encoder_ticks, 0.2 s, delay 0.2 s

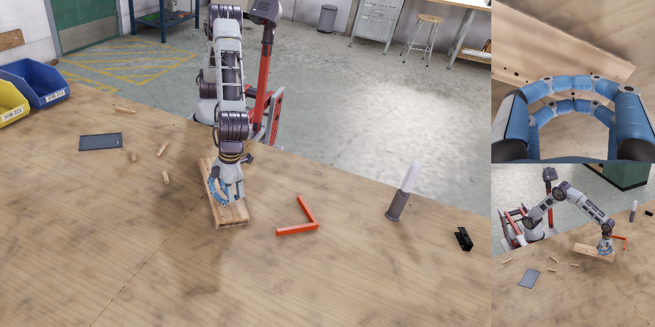R joints -33 35 87 -2 57 -31, 847 331 42, 4 -2 -100, 42 91 0, 0, tips 18 -7 130, 18 5 130, -18 7 131, -18 -7 131. Torso joints 208. Base. Camera 1561 660 764, -75 -29 -59, -42 90 9
1674,2443,3034,2023,2700,1695,0,18,-7,130,18,5,130,-18,7,131,-18,-7,131,208,0,0,2048

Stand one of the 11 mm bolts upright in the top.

1676,2446,3035,2024,2698,1692,0,18,-5,128,18,1,127,-18,2,128,-18,-1,128,208,0,0,2048
